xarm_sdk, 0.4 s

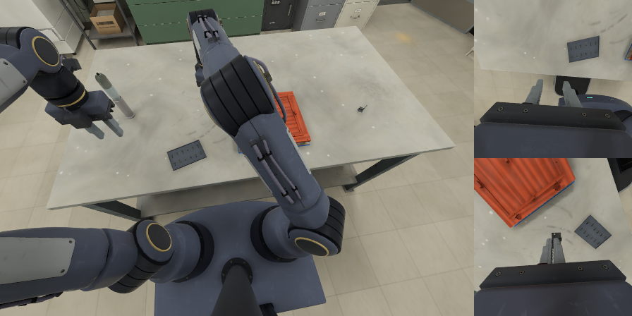R 549 -5 208, 0 0 -100, -87 50 0, 2. L 372 291 281, -1 0 -100, 0 -100 0, 40. Base. Camera 35 -9 688, 45 -7 -89, -16 -99 0
right.set_servo_cartesian([548.8, -4.9, 208.5, -179.9, 0.1, -120.1])
right.set_gripper_position(17)
left.set_servo_cartesian([372.2, 291.1, 281.2, 179.9, 0.5, 0.0])
left.set_gripper_position(313)
base.move(0.0, 0.0, 0.0)

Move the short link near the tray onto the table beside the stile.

right.set_servo_cartesian([522.7, -5.4, 177.7, -179.9, 0.1, -120.1])
right.set_gripper_position(0)
